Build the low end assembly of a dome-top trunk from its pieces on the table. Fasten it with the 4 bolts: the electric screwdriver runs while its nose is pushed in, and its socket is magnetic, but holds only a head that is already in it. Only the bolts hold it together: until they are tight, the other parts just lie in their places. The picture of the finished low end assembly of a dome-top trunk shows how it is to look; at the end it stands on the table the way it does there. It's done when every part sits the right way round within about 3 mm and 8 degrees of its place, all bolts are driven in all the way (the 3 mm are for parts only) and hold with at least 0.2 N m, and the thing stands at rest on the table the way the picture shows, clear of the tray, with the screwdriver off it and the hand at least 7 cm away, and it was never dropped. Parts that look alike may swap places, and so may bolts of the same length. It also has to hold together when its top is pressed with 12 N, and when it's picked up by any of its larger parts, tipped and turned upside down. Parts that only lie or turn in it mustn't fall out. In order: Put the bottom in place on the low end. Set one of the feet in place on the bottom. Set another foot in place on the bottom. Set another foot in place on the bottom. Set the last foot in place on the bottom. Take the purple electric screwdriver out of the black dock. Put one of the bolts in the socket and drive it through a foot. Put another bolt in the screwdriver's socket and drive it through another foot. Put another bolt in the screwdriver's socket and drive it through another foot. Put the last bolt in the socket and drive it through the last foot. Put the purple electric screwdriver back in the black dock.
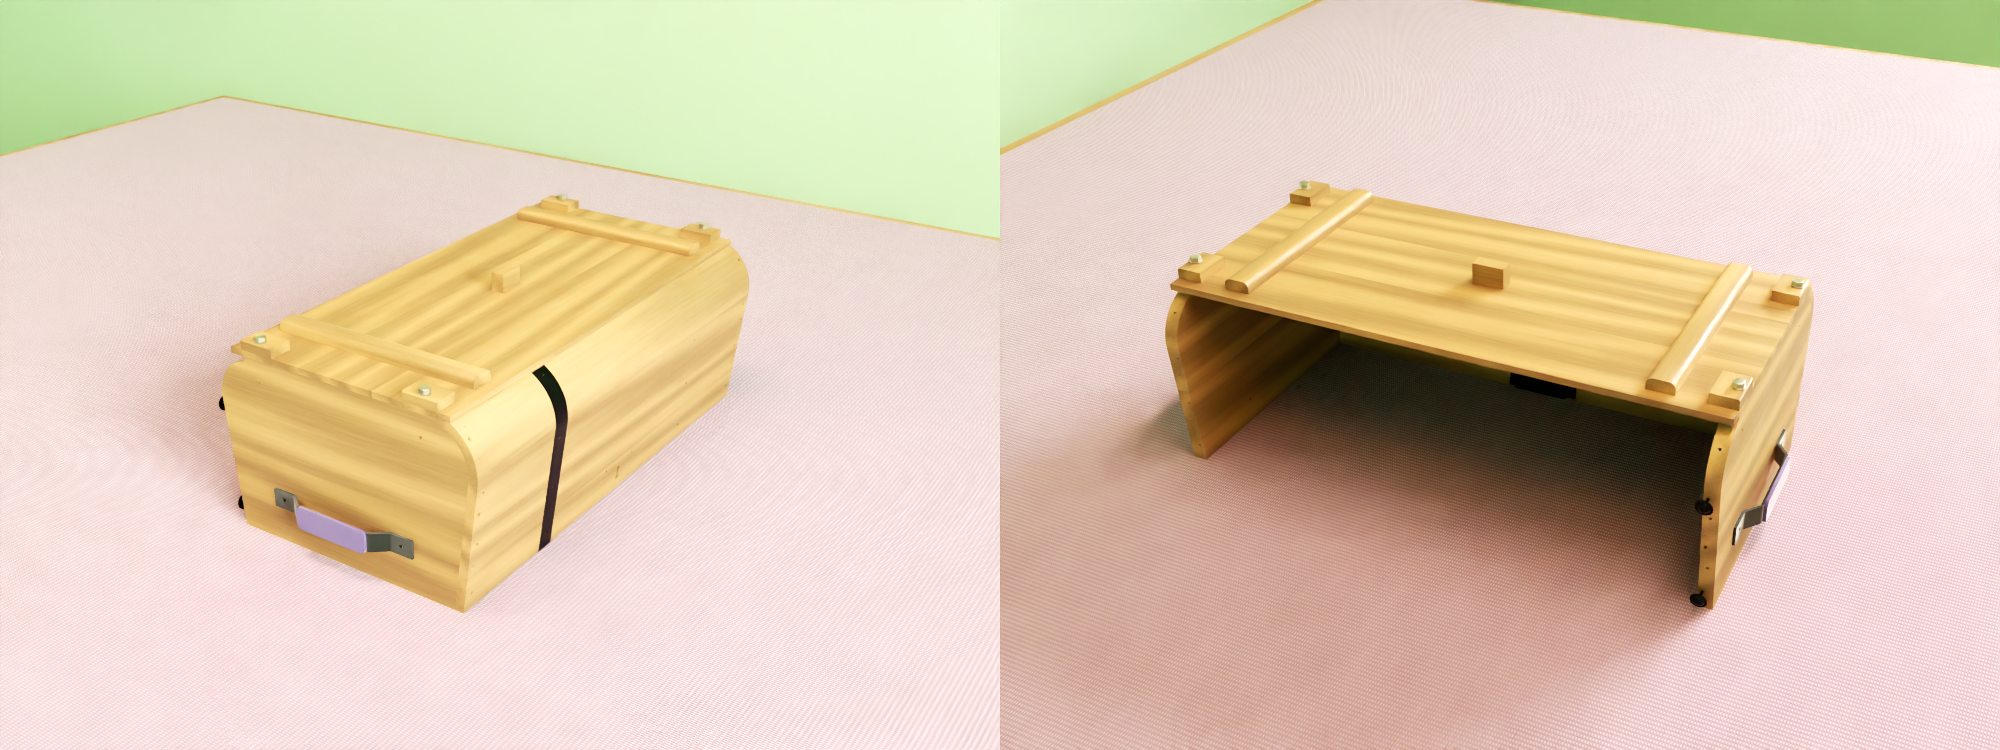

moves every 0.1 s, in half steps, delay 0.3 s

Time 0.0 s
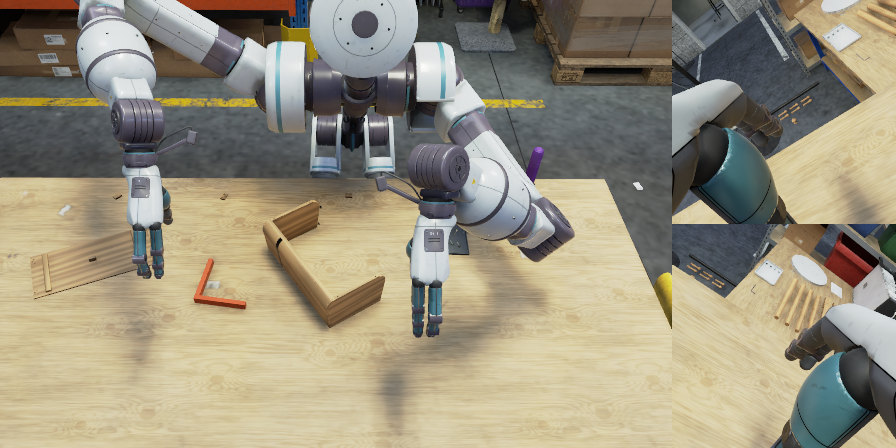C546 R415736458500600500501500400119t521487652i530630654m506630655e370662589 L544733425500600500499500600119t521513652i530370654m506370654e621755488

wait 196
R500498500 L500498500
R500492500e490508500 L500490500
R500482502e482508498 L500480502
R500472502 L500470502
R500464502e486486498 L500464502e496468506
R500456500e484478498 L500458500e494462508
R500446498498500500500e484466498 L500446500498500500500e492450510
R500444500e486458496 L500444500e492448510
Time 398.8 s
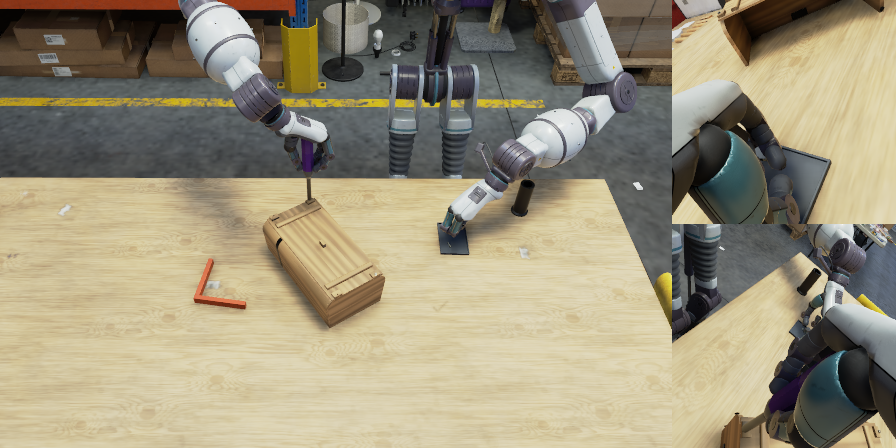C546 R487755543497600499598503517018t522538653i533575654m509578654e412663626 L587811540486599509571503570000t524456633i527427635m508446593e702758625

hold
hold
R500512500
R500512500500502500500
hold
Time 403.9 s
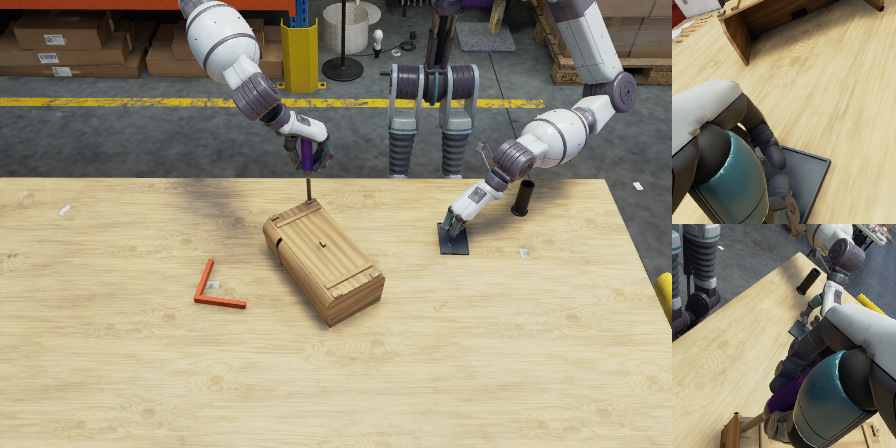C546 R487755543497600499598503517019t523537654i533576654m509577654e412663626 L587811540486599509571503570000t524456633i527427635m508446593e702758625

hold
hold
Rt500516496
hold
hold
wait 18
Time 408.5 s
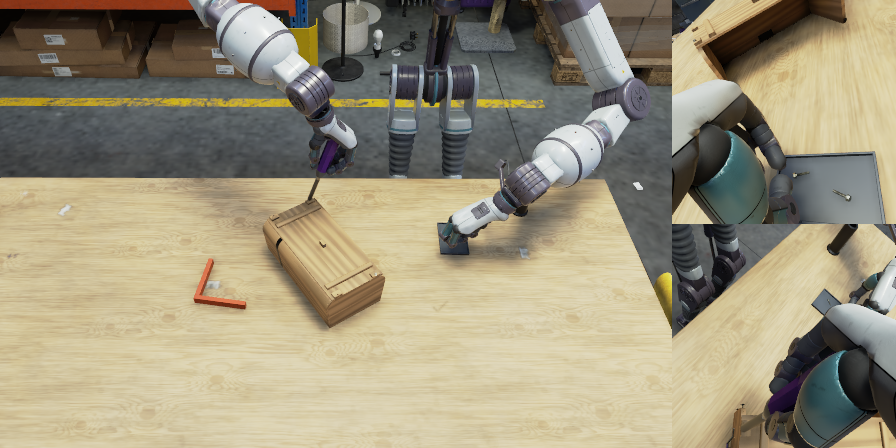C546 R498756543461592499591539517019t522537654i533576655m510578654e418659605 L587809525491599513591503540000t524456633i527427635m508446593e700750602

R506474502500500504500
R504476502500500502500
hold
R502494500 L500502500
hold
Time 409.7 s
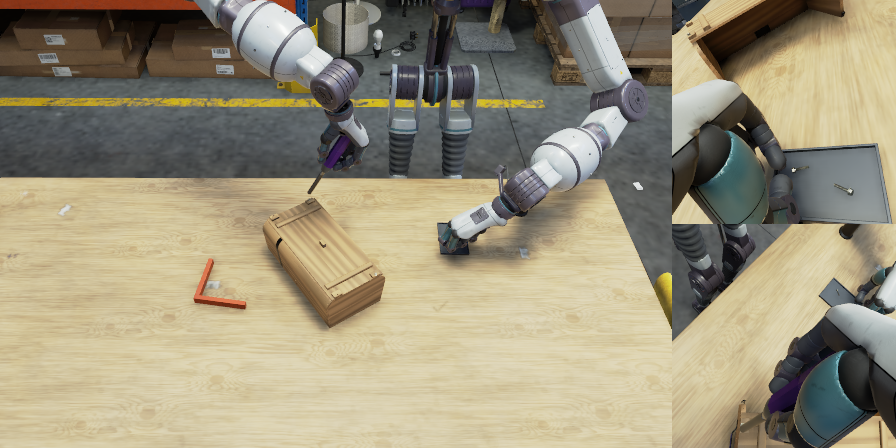C546 R501752543452588499587547517019t522537653i534576654m509578655e421657599 L587811525491599513591503540000t524456633i527427635m508446593e699750602

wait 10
Rt502516495
hold
L494504504
Rt501516496 L484508512498502502500
L480514518498502504500
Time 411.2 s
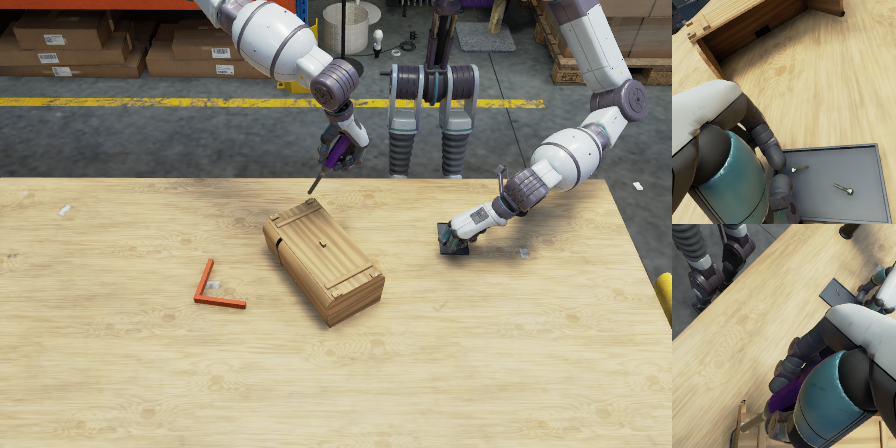C546 R501752543452588499587547517019t522537653i534576654m509578654e421657599 L587811525491599513591503540000t524456633i527427635m508446593e699750602

L482518516498502504500
L488520510500502502500
L494518504
L500514502
hold
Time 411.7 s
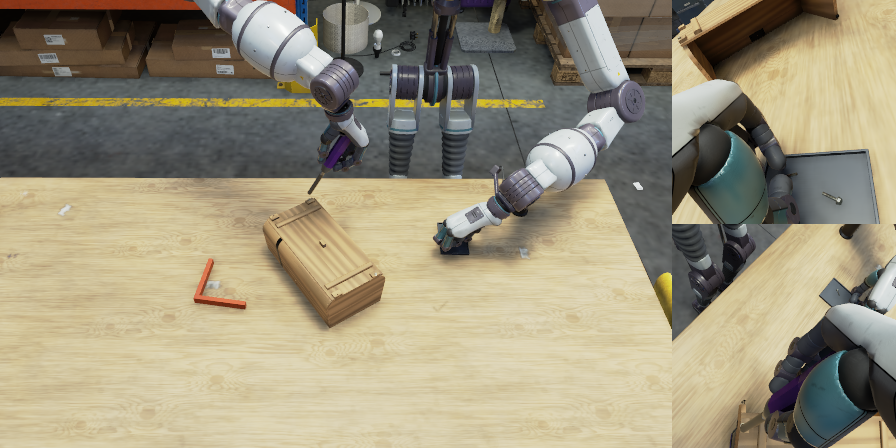C546 R501752543452588499587547517019t523537654i534576654m509578654e421657599 L583814528489599513592506539000t524456633i527427635m508446593e697752604

L500504502t500501501
hold
hold
Lt500502502
hold
L500502500
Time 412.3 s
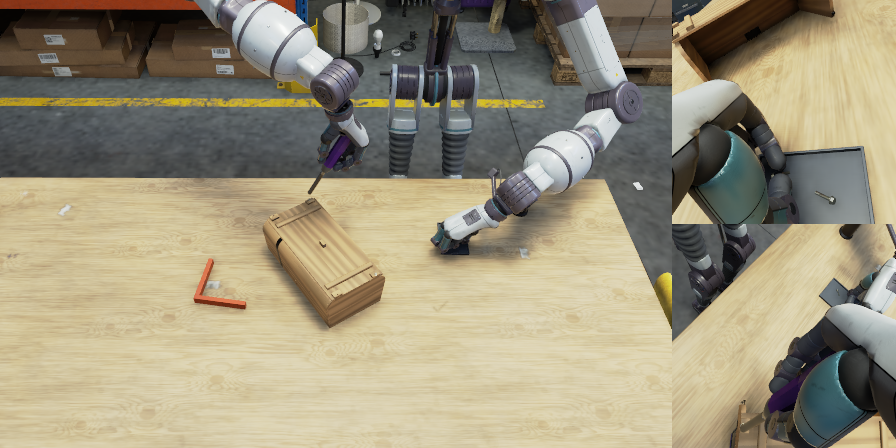C546 R501752543452588499587547517019t523537654i534576654m509578654e421657599 L583816528489599513592505539000t524456633i527427635m508446593e697753604

Lt500497501i500504500
Ri498493498 Lt500496500
Lt500496500i501505500
Lt500497500i501505500
Lt500497500
Lt500497501i500503500
Lt500501500i500501499
Lt500501500i500502499m500500497
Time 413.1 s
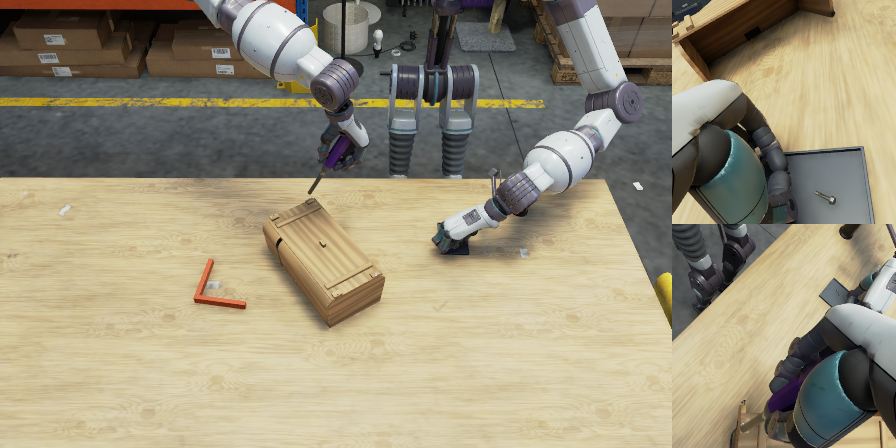C546 R501752543452588499587547517019t522537654i533576655m509578654e421657599 L583816528489599513592505539000t524451633i528433635m508446593e697753604

Lt500500499m500500496
Lm500500496
Lm500500497
hold
Lm500500498
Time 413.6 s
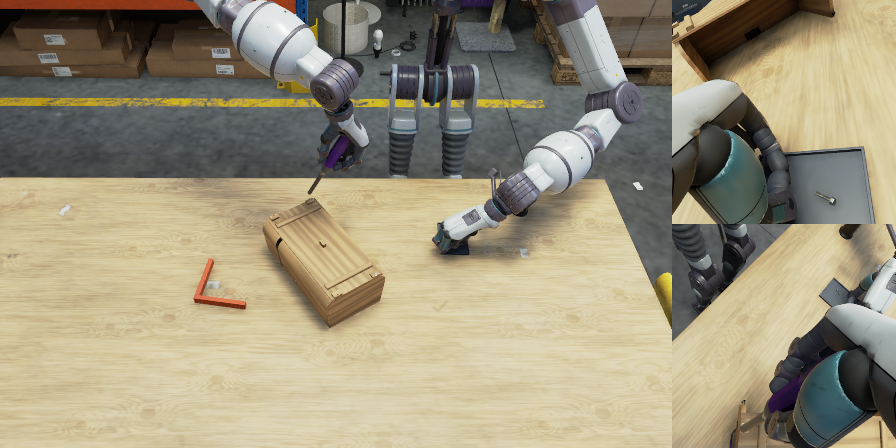C546 R501752543452588499587547517019t522537654i533576655m509578654e421657599 L583816528489599513592506539000t524451632i528434635m508446590e697753604

Lt500499500
hold
hold
L502492500
L502480500
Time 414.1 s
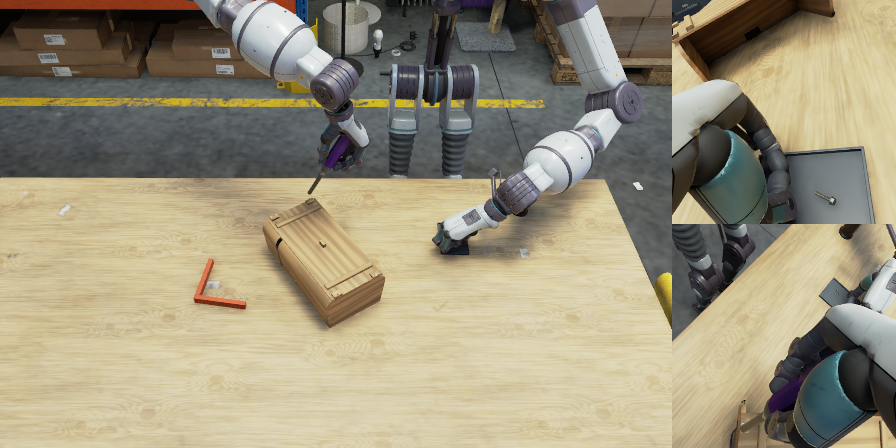C546 R501752543452588499587547517019t522537654i533576655m509578654e421657599 L583816528489599513592506539000t524451632i528434635m509446587e697753604

L502462500i500502499
L502452500
L500454500
L500464500
L498478500
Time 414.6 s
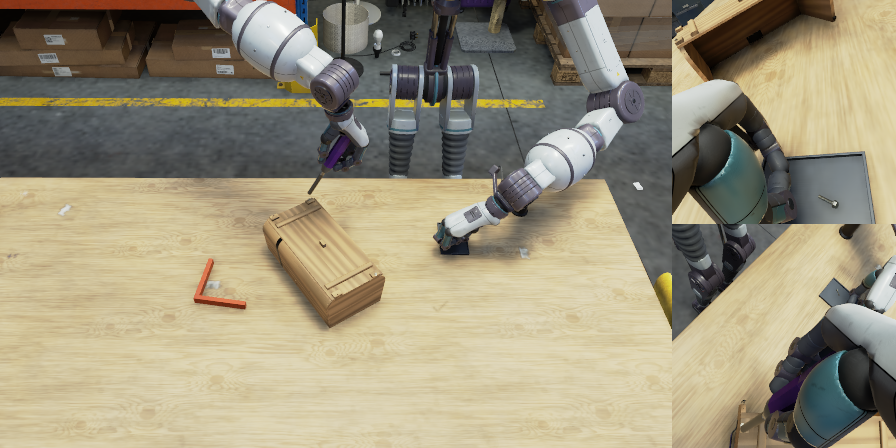C546 R501752543452588499587547517019t522537654i533576655m509578654e421657599 L583809528489599513592506539000t524451633i528434635m509446587e699751604

hold
hold
hold
hold
hold
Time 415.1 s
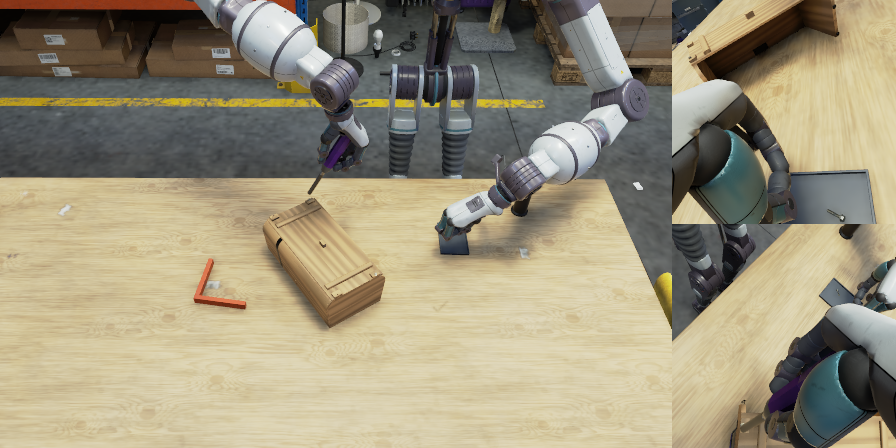C546 R501752543452588499587547517019t522537654i533576655m509578654e421657599 L583804528489599513592506539000t524451633i528434635m509446587e699750603

Rm500492497
hold
hold
Rt500516496
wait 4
Rt501516495
hold
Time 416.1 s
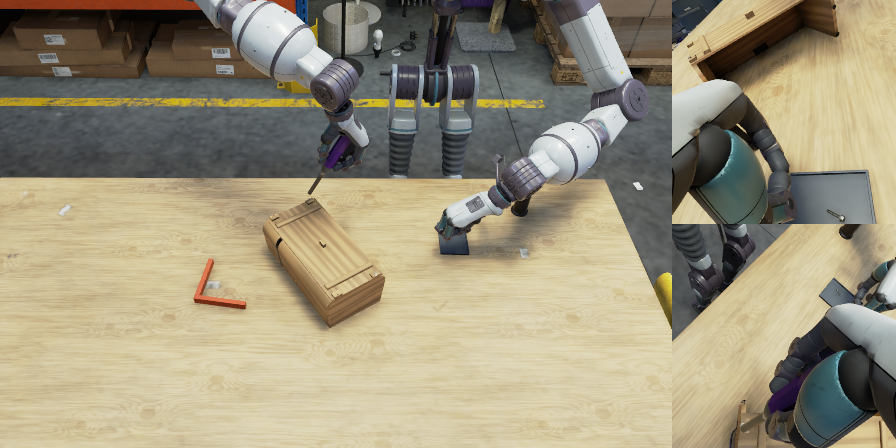C546 R501752543452588499587547517019t522538653i533576655m509578655e421657599 L583804528489598513592506539000t524451633i528434635m509446587e699750603

hold
hold
hold
hold
hold
hold
hold
Rt502516496
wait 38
R500494500 L500498500
R500482500500500498500 L498494500496504502500
R502466500500500494500 L494486500492510504500
R516448496500498488500 L488478502488516508500
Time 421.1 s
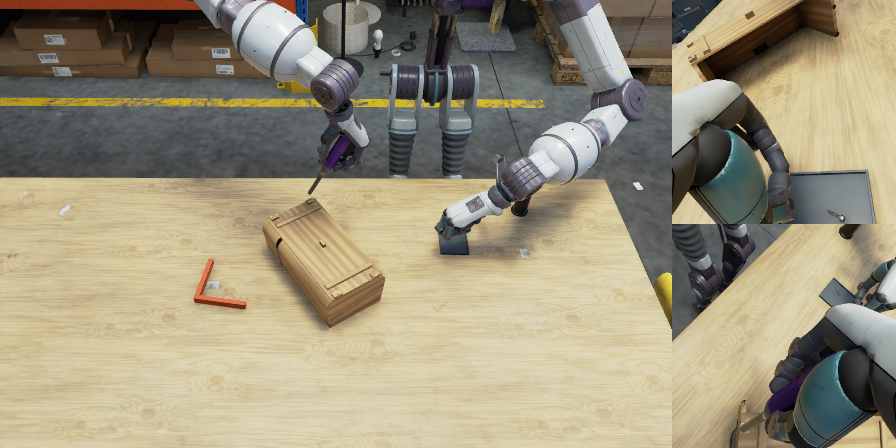C546 R501752543452588499587547517019t522538654i533576655m509578655e421657599 L583804528489598513592506539000t524451633i528434635m509446587e699750603

R534438487502498484500e500480500 L482472502484520510500
R558434477502500480500 L480468502480524510500
R573438471502500480500 L478466500478526512500
R581442470500498480500 L478464498476526512500
R579444470500498480500e523480460 L478464498476526512500
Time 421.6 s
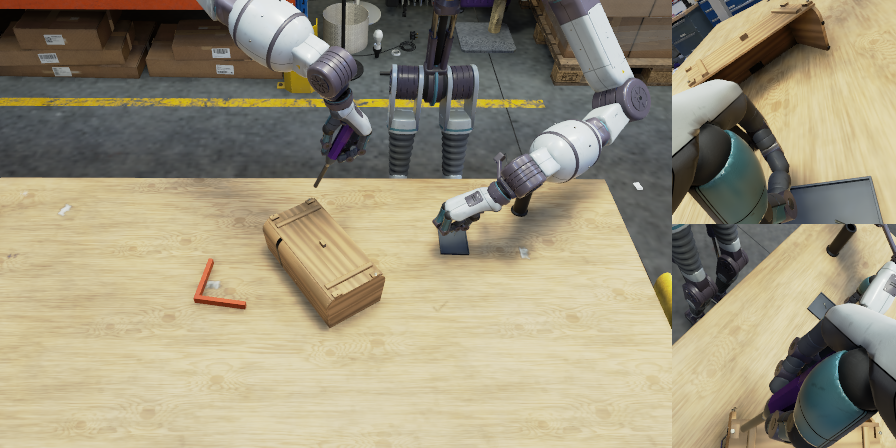C546 R506741541461592499591539517019t522538654i533576655m509578655e420653600 L580799528484599505595514526000t524451633i528434635m509446587e700749602

R577444472500500478500 L478462500476526512500
R575442473500500478500 L476462502474524515500
R575444473502500478500 L476464502474524515500
R575446473502500478500e525486461 L476464502474522515500
R572450475500498480500 L478462498472522513500
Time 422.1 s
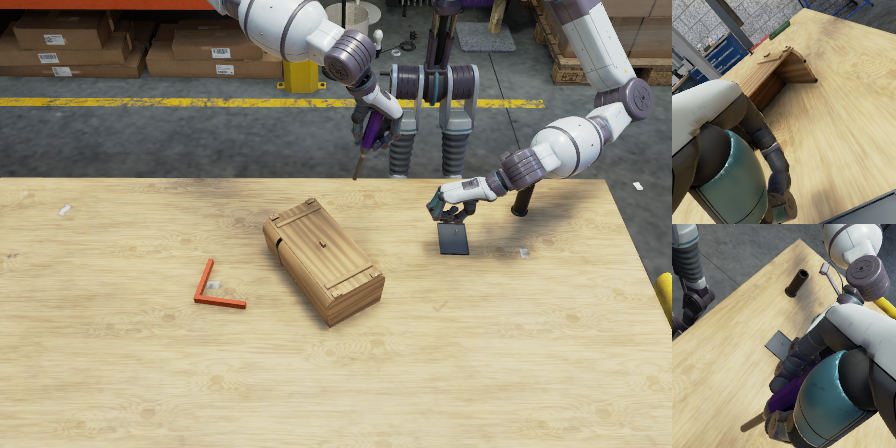C546 R529725533480598498596520518019t522538654i533576655m509578655e426649590 L573788527471595486596529496000t524451633i528434635m509446587e701748600

R560456477500500484500 L478466500472520513500
R544466483500500488500 L478464500472520515500
R530478489500500492500 L478466502472520515500
R514490496 L478468502470518515500
L478466500470516515500
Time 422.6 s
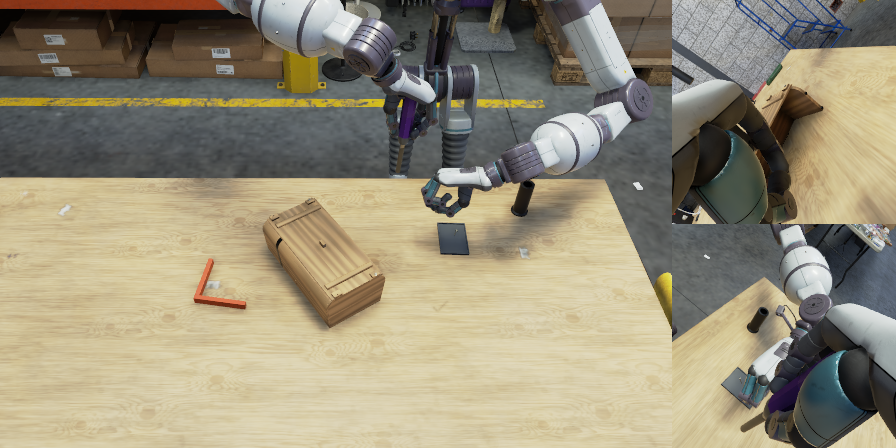C546 R546713527494600499598506519019t522538654i533576655m509578655e432647581 L567780527458586472590535473000t524451633i528434635m509446587e700748600

R500498500498500498500 L478466498468514515500
L480468498468514515500
L480470502468514515500
L478466500468512515500
L476466500468510517500
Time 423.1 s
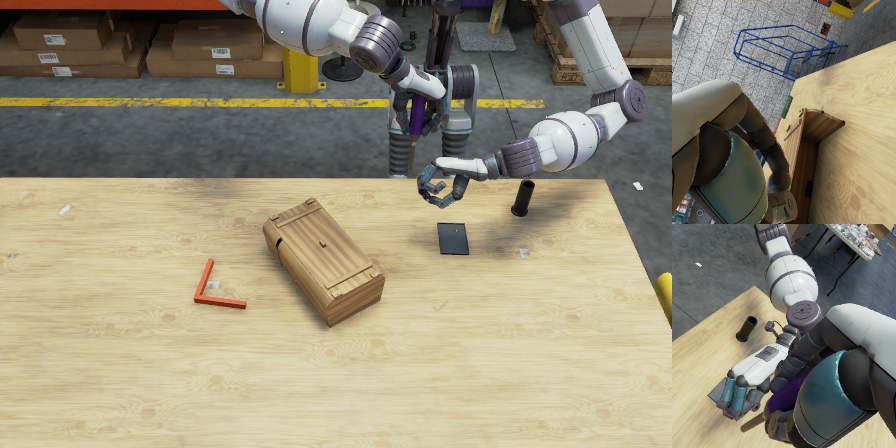C546 R549712526497600499598503519019t522538654i533576655m509578655e433647580 L561770526443570458579535450000t524451633i528434635m509446587e698751602

L476468502466508517500
L476470500466506517500
L476470500466502517500
L478470500466500517500
L480472500466498515500
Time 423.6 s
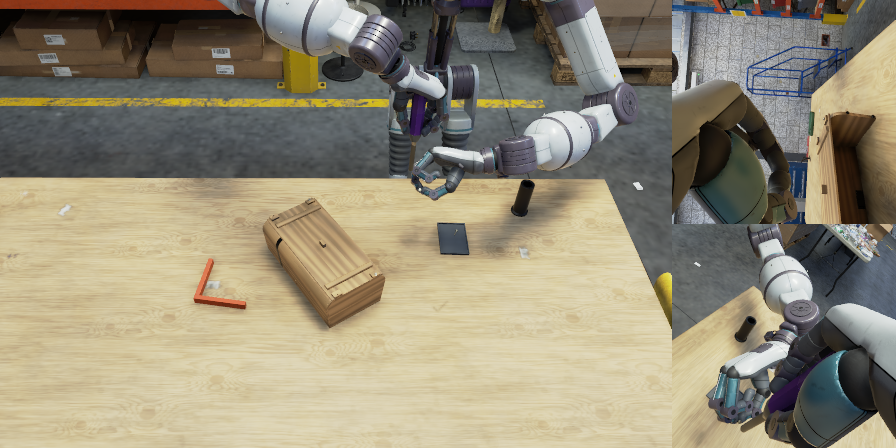C546 R549712526497600499598503519019t522538654i533576655m509578655e433647580 L554760526429545446568527432000t524451633i528434635m509446587e693756606

L480472500470498515500
L484478502474498515500e479520526
L486484502480498510500
L492490502486498506500
L496496502
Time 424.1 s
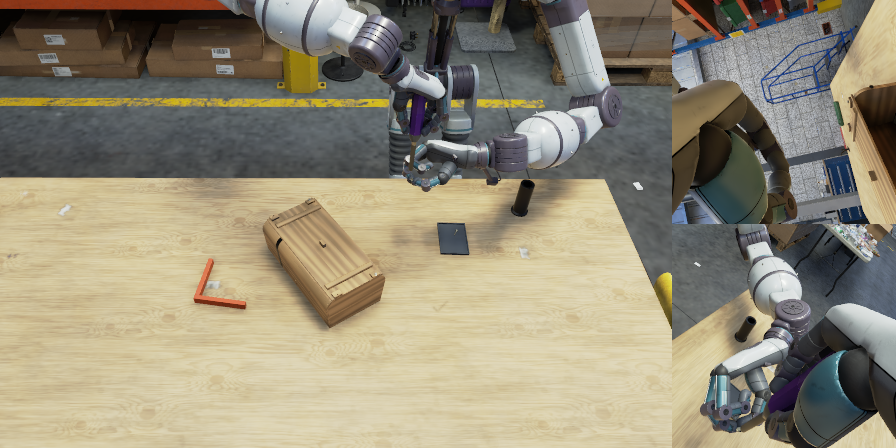C546 R549712526497600499598503519019t522538654i533576655m509578655e433647580 L548751526425519437566516427000t524451633i528434635m509446587e687763613

hold
L500498500500500502500
hold
hold
hold
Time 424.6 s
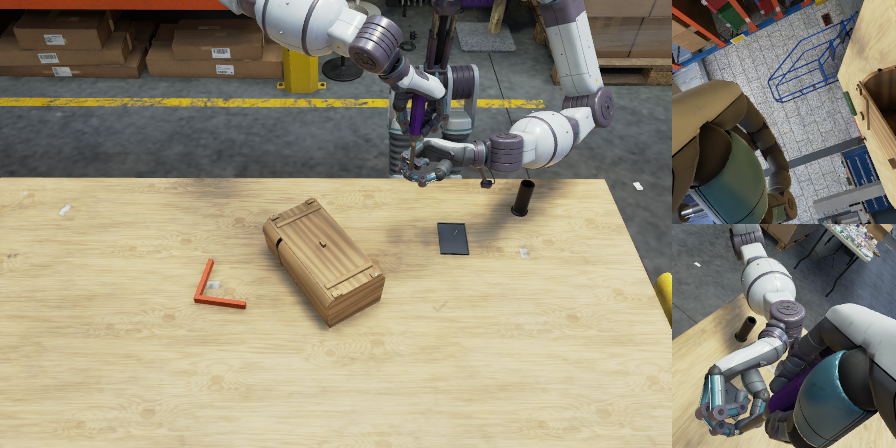C546 R549712526497600498598503519019t522538654i533576655m509578655e433647580 L547750526425513435566514426000t524451633i528434635m509446587e685764615

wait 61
R498502502
R494506504
R494508506
R496506504
R500506500
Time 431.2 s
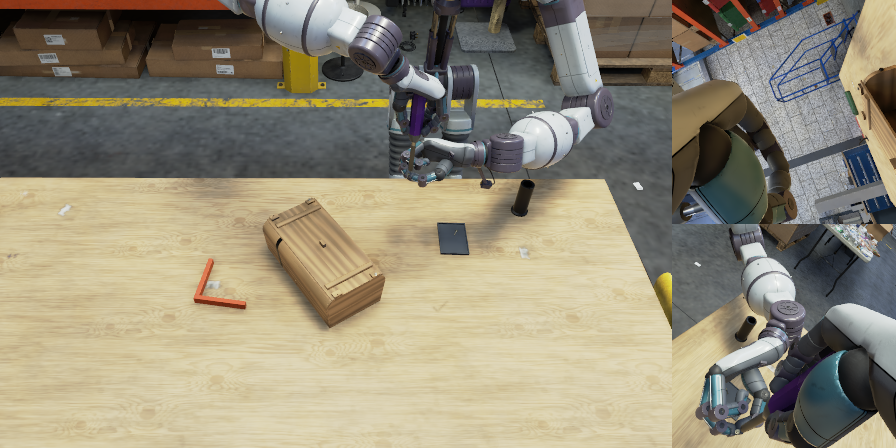C546 R548713526497600499598503519019t522538654i533576655m509578655e432647581 L547750526425512435566514426000t524451633i528434635m509446587e685764615

R502506500
R502504500
R500504502
R500504502
R500504502
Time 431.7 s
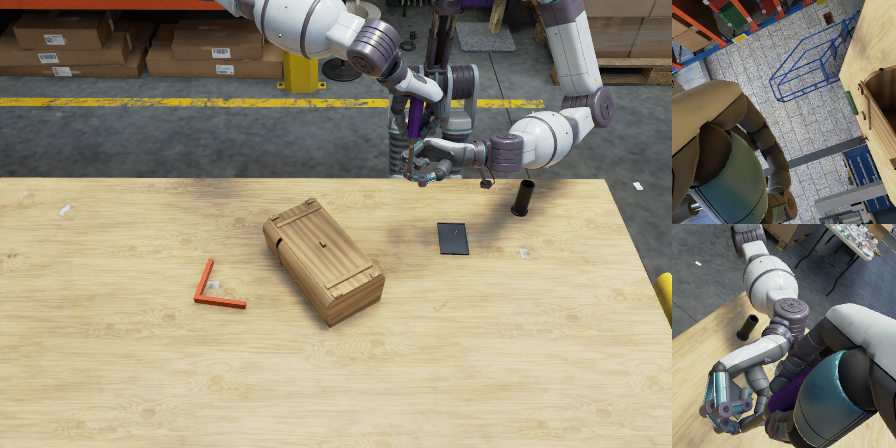C546 R548715527497600498598503519019t522538654i533576655m509578655e432648581 L547750526425512435566514426000t524451633i528434635m509446587e685764615

R500502500
R500502500
R500502500
hold
hold
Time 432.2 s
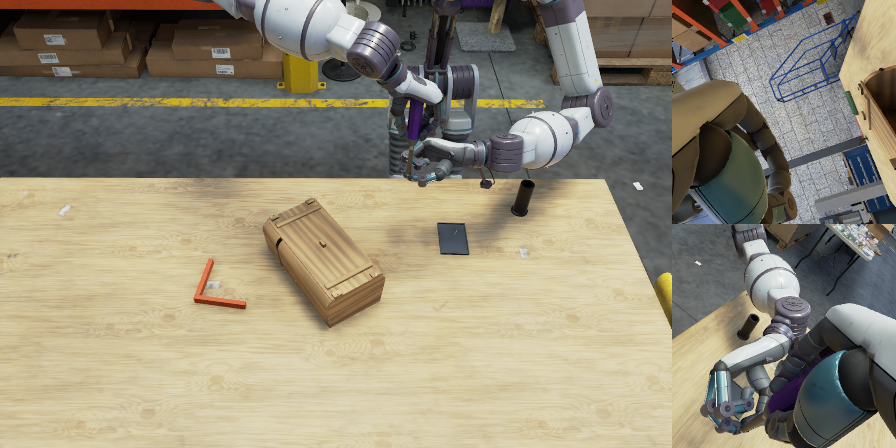C546 R548716527497600498598503519019t522538654i533576655m509578655e432649581 L547750526425512435566514426000t524451633i528434635m509446587e685764615

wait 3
R500502500t500514496i499494498m500493497 Lt501497499i501503499m500500499
R500504502t500512497i499495499 Li501504498m500500497
R500506502t500511497m500494498 Lt500496498m500500496
R500506500t500510497i499496499 Lm500500496
Rt500509497m500495498e502496498 Lm500500496
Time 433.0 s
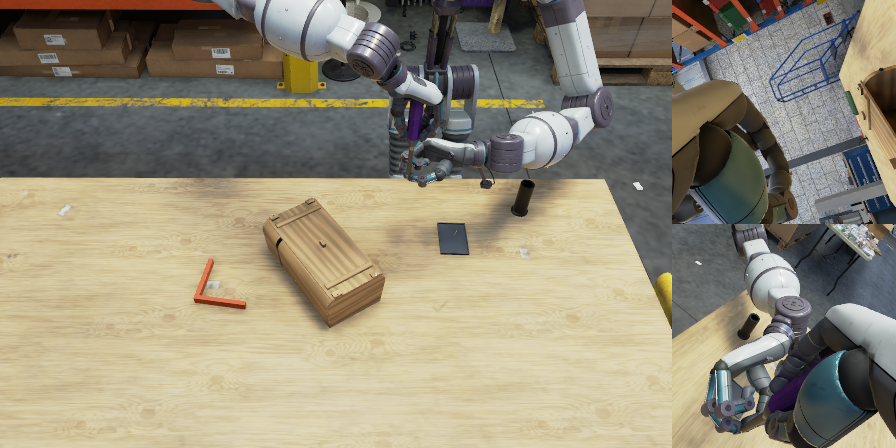C546 R548716527497600498598503519019t522537654i533576655m509578654e432649581 L547750526425512435566514426000t525451633i528435635m509446585e685764615

R500506498t501509498i499497499 Lm500499497
R500508500 Lm500499498
R500510500t501509498 L500496500m500499498
R500510502m500496499
R498510502
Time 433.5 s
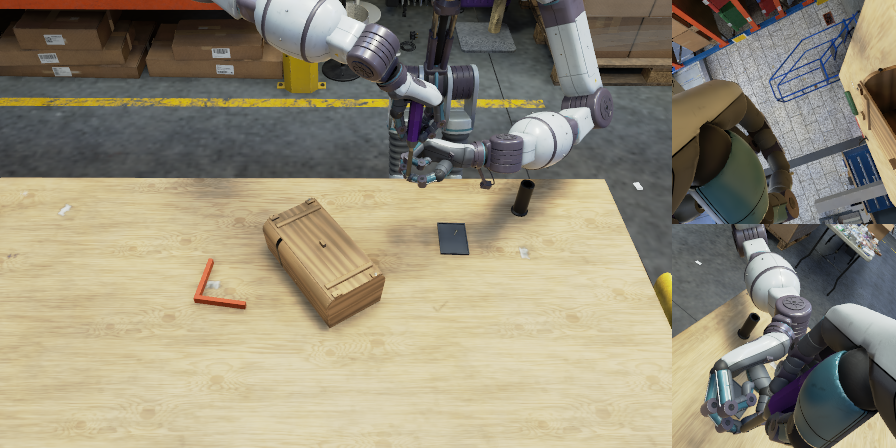C546 R548717527497600498598503519020t522537654i533576655m509578654e432649581 L547750526425512435566514426000t526451633i528435635m509445580e685765615

Lt498497499i500503499
Ri500498499 Lm500500502
hold
Lm500500503
Lt499496498
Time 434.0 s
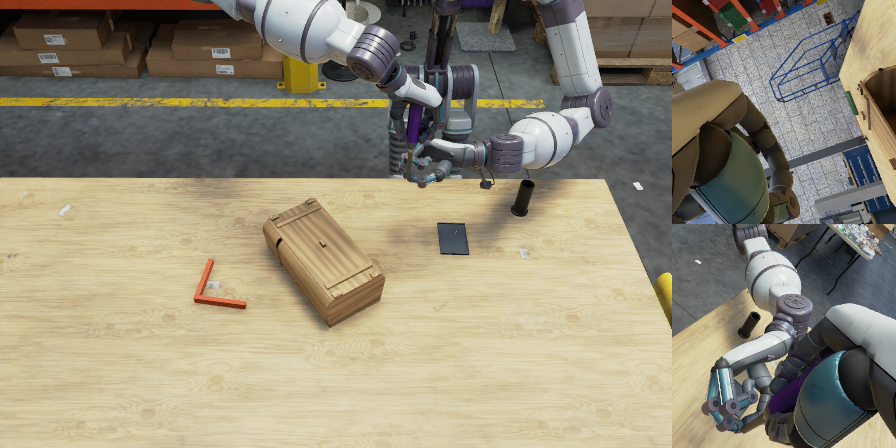C546 R548718527497600498598503519020t521536653i533576654m509578654e432649581 L547750526425512435566514426000t526451633i528436635m509444579e685765615

Li500502499
R500504502
R500498502 Lt499496498
R500492502t502508498
R500490502
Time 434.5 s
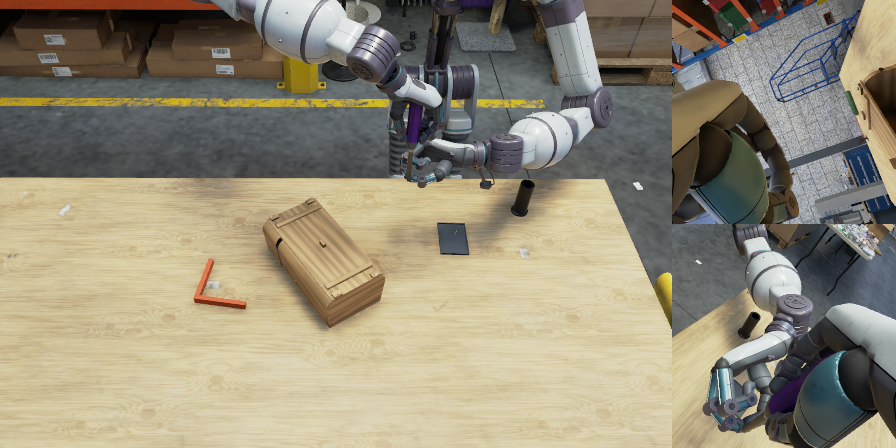C546 R548718527497600498598503519020t521537653i534576654m509578654e432649581 L547750526425512435566514426000t525451633i528437634m509444582e685765615

R500492502 Lm500501501
hold
hold
Lt501496498
Rt500509498
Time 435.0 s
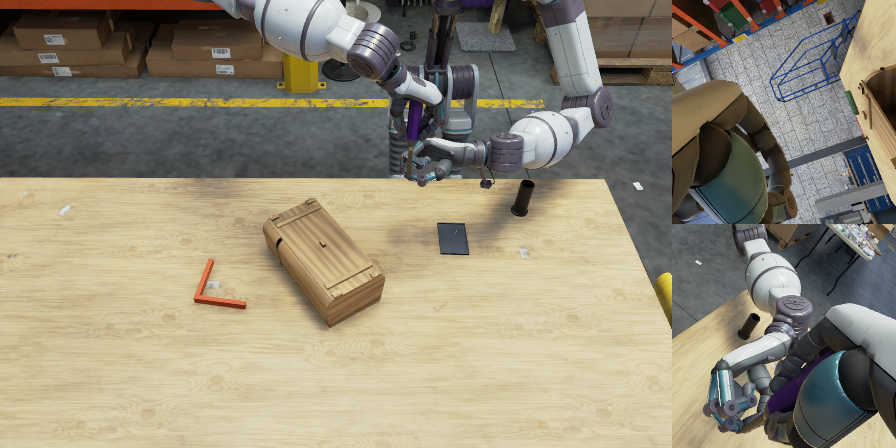C546 R548716527497600498598503519020t523537653i534577654m509578655e432649581 L547749526425512435566514426000t524450633i528437635m509445582e685764615

hold
Rt500508498 Lm500500499
Lt501497498
Lt501497499i500501500m500499500
Lm500500501
Lt501498499m500500502
Lm500500502
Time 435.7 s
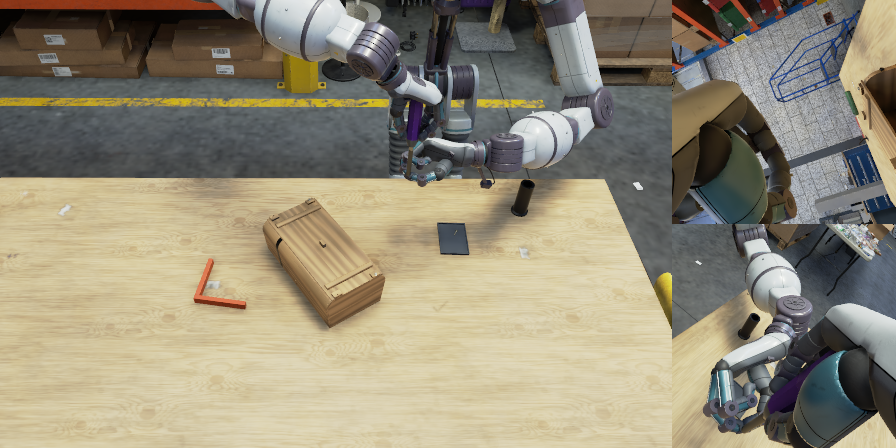C546 R548716527497600498598503519020t523537653i534577654m509578655e432649581 L547750526425512435566514426000t524450633i528437635m509445582e685764615

Lm500500502
R500494500t500511498i499496499m500495498 Lm500500502
R502486500t501516496i499493498m500492497
R502478500
R502472500t501516495 Lm500500501
R502470498i498493498e504484500
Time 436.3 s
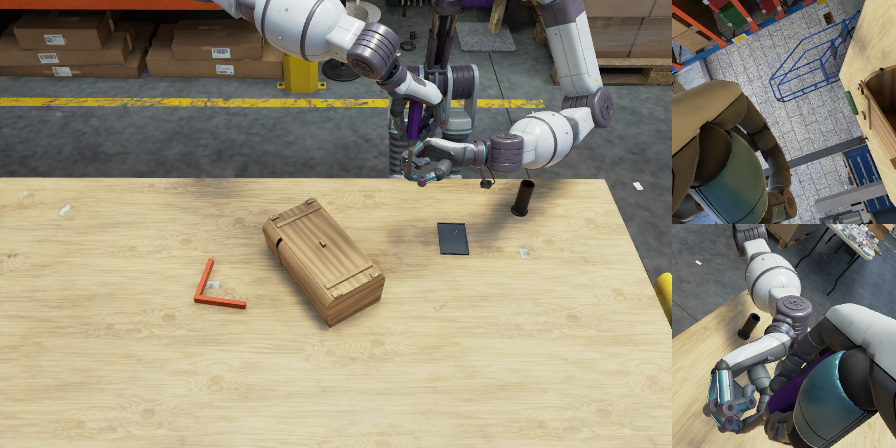C546 R548716527497600498598503519020t522537654i534577654m509578655e432649581 L547750526425512435566514426000t524450634i528437635m509445585e685764615

R506472494 Lt500498499
R510478494m500492497 L500500500i500499500m500500502
Lm500500503
R502496498 Li500500499
hold
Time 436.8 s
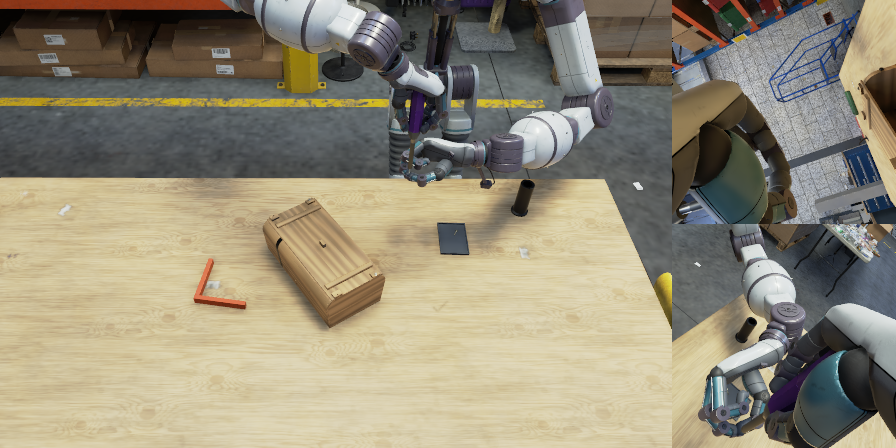C546 R549709526497600498598503519019t523537653i533576654m509578655e433646580 L547750526425512435566514426000t524450634i528436635m509445586e685764615

Lm500500499
R500498502 Li500501500
hold
Lm500500499
hold
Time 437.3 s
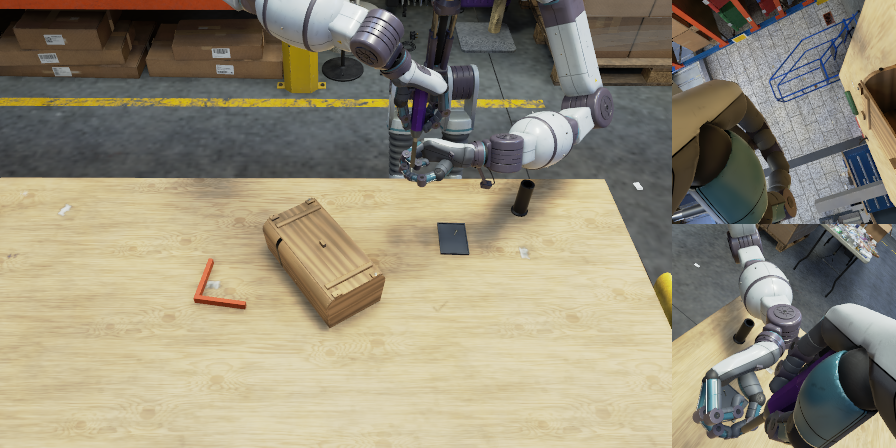C546 R549709526497600498598503519019t523537653i533576654m509578655e433646580 L547750526425512435566514426000t524450633i528435635m509445588e685764615

hold
hold
hold
hold
hold
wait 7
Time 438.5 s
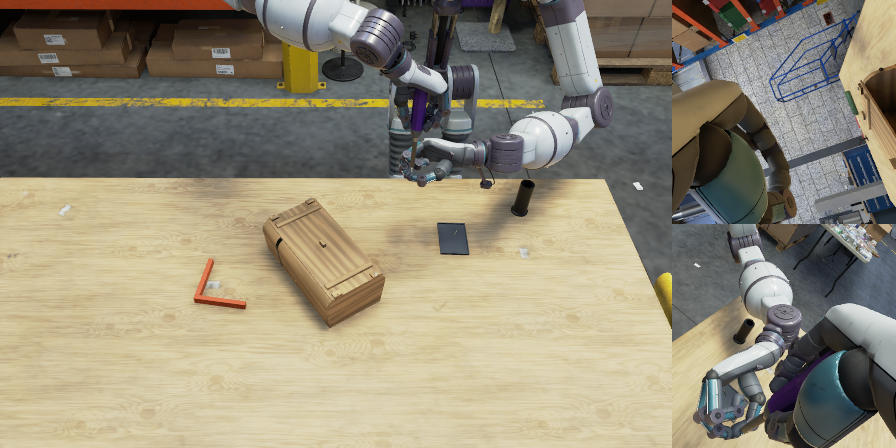C546 R549709526497600498598503519019t523537653i533576654m509578655e433646580 L547750526425512435566514426000t524450633i528436635m509445587e685764615

hold
hold
hold
hold
hold
Rt500516496
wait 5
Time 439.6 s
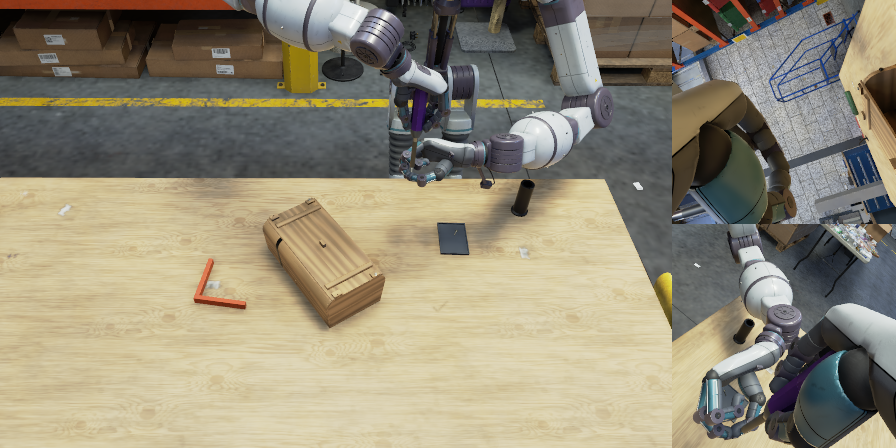C546 R549709526497600498598503519019t522537654i533576654m509578655e433646580 L547750526425512435566514426000t524450633i528436635m509445587e685764615

hold
hold
Rt501516495m500491496
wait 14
Rt502516496
hold
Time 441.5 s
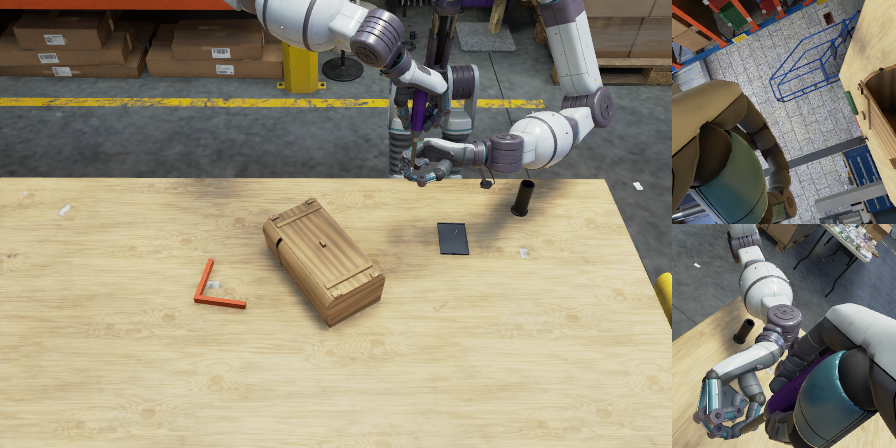C546 R549709526497600498598503519019t522537653i533576654m509578654e433646580 L547750526425512435566514426000t524450633i528436635m509445587e685764615

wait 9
Rt501516495
hold
hold
hold
R498498498 L504500504
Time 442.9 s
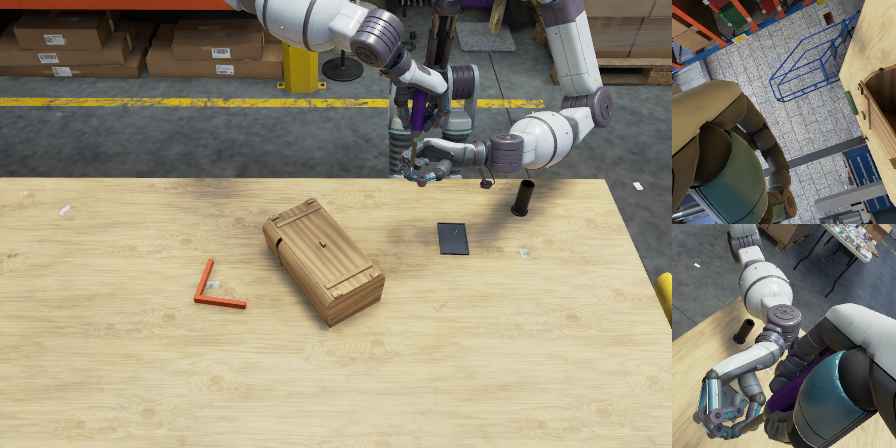C546 R549709526497600498598503519019t523537653i533576654m509578654e433646580 L547750526425512435566514426000t524450633i528436635m509445587e685764615

R494498490500504500500 L514498514t500501499i500498500m500500502
R486502478500510500500 L526496523502500498500t500505500i499494501m500500503
R471514461500516500500 L535500529510498494500t500506500i499492500
R457530445500524500500e488510512 L537504527518498490500i499494500m500500503
R449540431500530500500 L528512517526498483500m500500503
R447542425500532500500 L518516508532498481500
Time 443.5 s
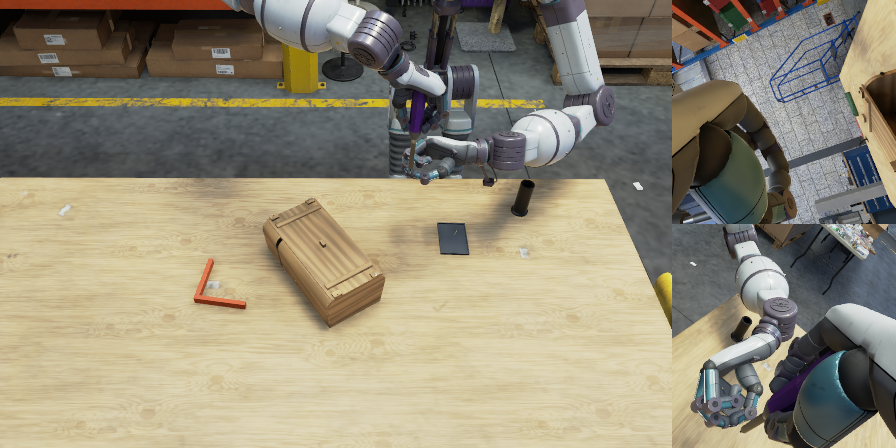C546 R547709523497600499599503515019t523537653i533576654m509578654e432647581 L551749529425514435566514427000t524453633i527432635m509446589e691762618

R446542423500532500500e494514506 L512516502534496481500
R444544421498532500500 L512518504536496481500
R444542421498532500500t500516496e500512500 L514518506534492481500
R444542421498532500500 L514520506534490481500
R446542421498532500500 L512520508534486483500
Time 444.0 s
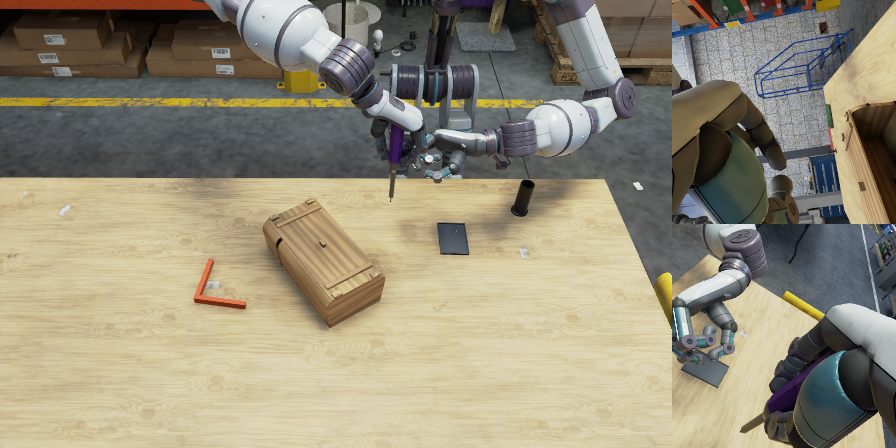C546 R532721503497600501599503485019t523537653i533576654m509578654e431651582 L557755533432544441572523435000t524456633i527427635m509446592e700754612

R444546421498532500500e506512490 L512520506534482485500
R444544421498532500500 L510518504530480487500
R446540423498532500500 L510518504528478487500
R449542427498532500500e512510484 L510518506528476487500
R449540431496530500500 L510518506528474489500
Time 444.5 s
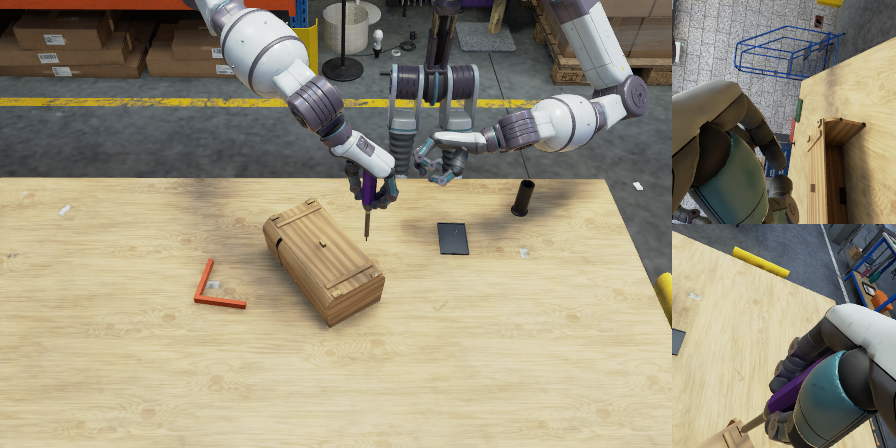C546 R518733482498600502591503458019t522537653i533576654m509578654e432654580 L561761534448568449583529453000t524456633i527427635m509446592e702751608

R459538443496524500500t501517495 L508516506528474489500
R469538459498518502500 L508518504528472489500
R486534478 L510516502526472489500
R498528494e504506494 L510518502524470492500
R504514502498500500500t501516496 L508518504524470492500
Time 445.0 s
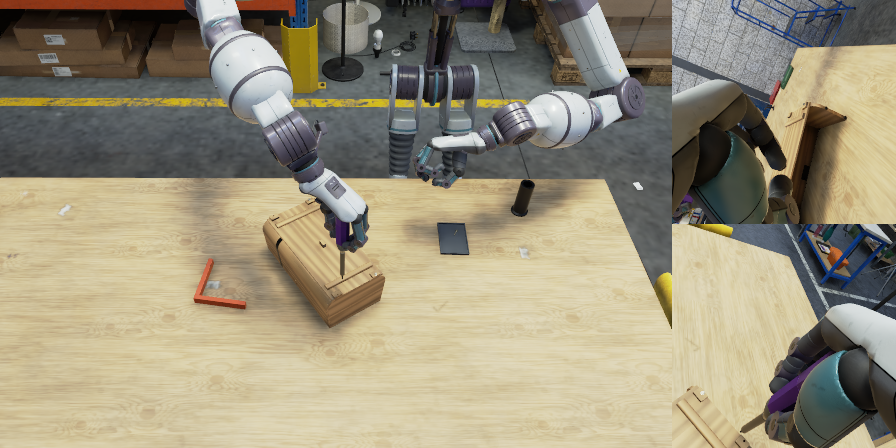C546 R506744467499600502578502438019t522537653i533576654m509578654e435658576 L564766536466584459594529481000t524456633i527427635m509446592e698754609

L508518506524470492500
L510514504522470492500
L508518506522468492500
L510518504520466492500e464528521
L508518502518466494500
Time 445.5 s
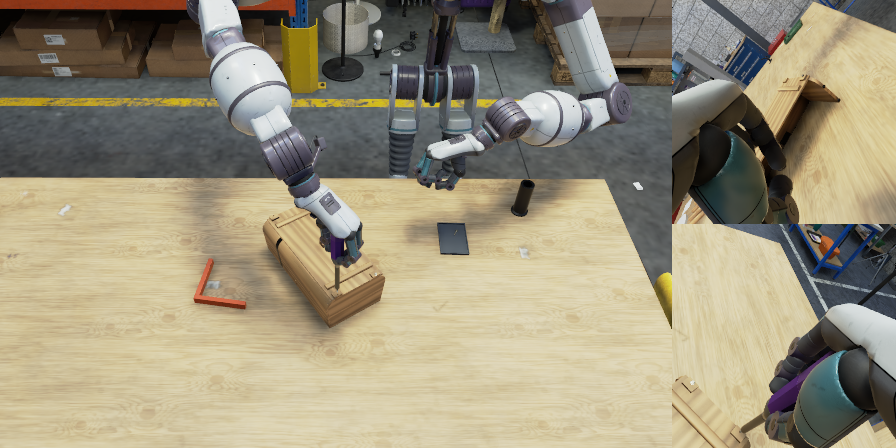C546 R506748466499600502577502437019t522537654i533576654m509578654e436659575 L567772537482594471597522512000t524456633i527427635m509446592e692759612

L508518502516466496500
L508518502516466496500
Rt502517495 L510518504514464496500
L510516504512462498500
L508516504510462498500
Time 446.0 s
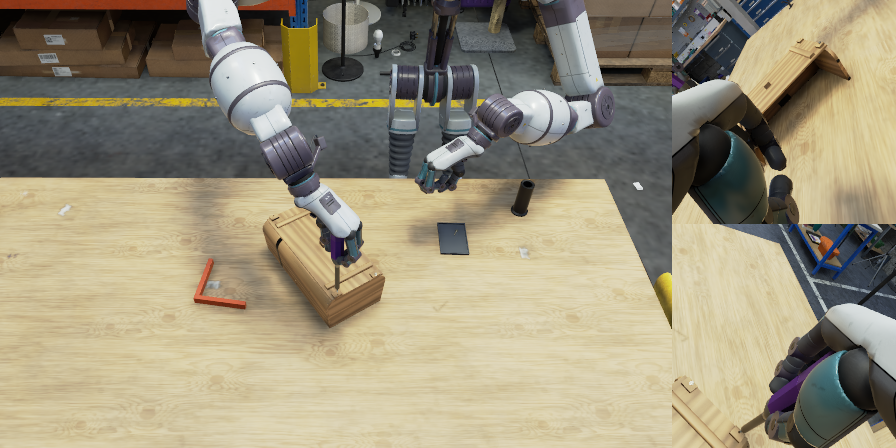C546 R506748466499600502578502437019t522537654i533576654m509578654e436660575 L570777538493599485589513544000t524456633i527427635m509446592e684766618

R500498500 L508514504508462500500
L510514502508462500500
L510516504508462500500
L510518504508462498500
L510518506508462498500
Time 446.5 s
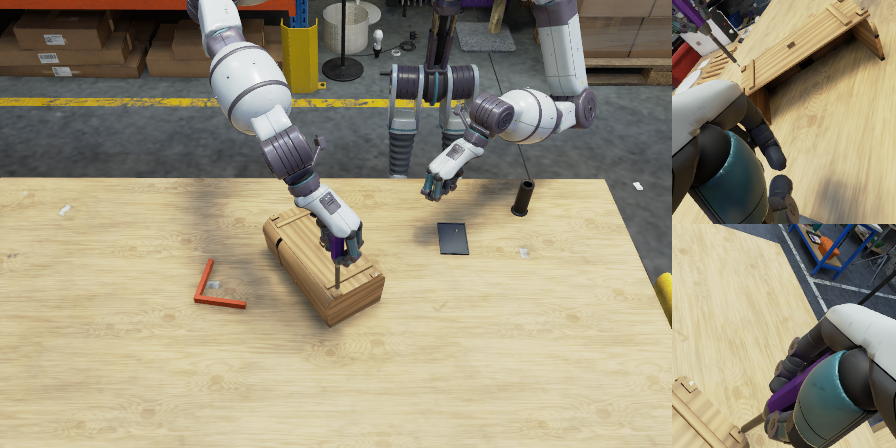C546 R506748466499600502578502437019t523537654i533576654m509578654e436660575 L573781539497600493568507573000t524456633i527427635m509446592e675772627

L510518504508462498500
L510516504508462498500
L508516506508462500500
L510516504508462500500
L510518504508462498500
